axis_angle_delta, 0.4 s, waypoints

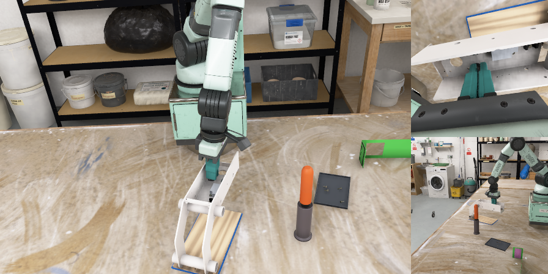R 387 20 912, -3 -10 -99, 95 -30 0, 6. Camera 1247 88 1579, -84 -8 -54, -4 100 -8

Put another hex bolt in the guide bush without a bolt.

position: 0.1 0.1 -0.4; gripper: 0.0
